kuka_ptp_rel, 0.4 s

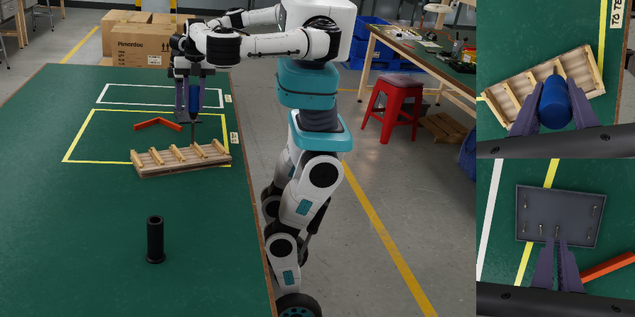R joints 71 40 -88 85 -104 79 -148, 503 -224 48, 0 0 -100, -25 97 0, 7. L joints 89 31 -93 107 -92 87 -4, 418 97 172, 0 0 -100, -99 -17 0, 35. Torso joints 386. Base. Camera 314 1519 724, -4 -89 -46, -100 0 7

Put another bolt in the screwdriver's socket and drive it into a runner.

R: PTP_REL {A1 -0.22, A2 0.04, A3 -0.09, A4 0.08, A5 -0.17, A6 -0.23, A7 0.09}
R: GRIP(8.3)
L: PTP_REL {A1 -0.20, A2 -0.01, A3 -0.14, A4 -0.04, A5 -0.24, A6 -0.18, A7 -0.01}
L: GRIP(0.2)
